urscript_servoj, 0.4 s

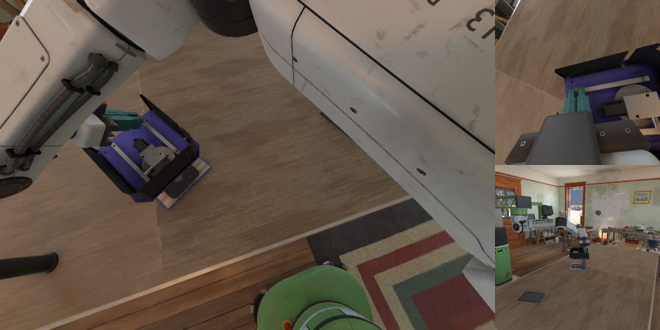R joints -14 99 -115 90 82 -100 166, 812 336 165, 40 -48 -78, -86 -48 -14, 6. Torso joints 371. Base. Head -20 68. Camera 495 176 506, 34 -13 -93, -34 -94 0
servoj([-0.2430, 1.7290, -2.0090, 1.5734, 1.4250, -1.7407, 2.8977])
rq_move(239)
set_torso([0.371])
set_base([0.000, 0.000, 0.0000])
set_head([-0.3503, 1.1949])

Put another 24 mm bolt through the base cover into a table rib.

servoj([-0.2441, 1.7123, -2.0160, 1.5710, 1.4118, -1.7348, 2.9044])
rq_move(255)
set_head([-0.3524, 1.1944])
